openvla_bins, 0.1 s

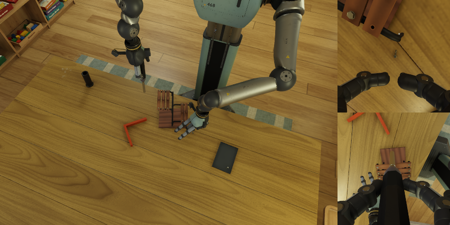R -118 -172 1015, 9 52 85, 2 -85 52, 22, tips 0 -22 144, 23 77 145, 0 17 145, -23 78 145. L 139 90 1233, -11 57 82, 91 -27 31, 9, tips 0 14 129, 23 -102 129, 0 -12 130, -23 -103 129. Base. Camera 1143, 0 -53 -85

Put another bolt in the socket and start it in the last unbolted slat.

128 128 128 128 128 128 14 128 128 128 128 128 128 128 128 128 128 128 128 126 128 131 128 128 128 19 128 128 128 128 128 128 128 128 128 128 128 128 128 128 128
